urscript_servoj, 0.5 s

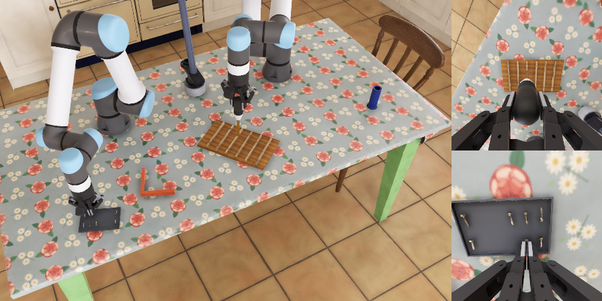R joints -41 16 124 140 90 161, 505 -629 791, 1 -1 -100, -37 -93 0, 2. L joints 33 11 86 97 91 -19, 473 -1 1053, 1 0 -100, -79 -62 -1, 36. Camera 1603 -565 2151, -62 28 -73, 42 91 -1
servoj([-0.7122, 0.2811, 2.1603, 2.4434, 1.5708, 2.8068]) # right
rq_move(250) # right
servoj([0.5696, 0.1987, 1.4937, 1.7016, 1.5796, -0.3346]) # left
rq_move(149) # left

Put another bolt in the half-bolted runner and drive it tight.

servoj([-0.6603, 0.0730, 2.2007, 2.3508, 1.5263, 2.6694]) # right
rq_move(255) # right
servoj([0.5697, 0.1986, 1.4915, 1.6994, 1.5797, -0.3345]) # left
rq_move(176) # left
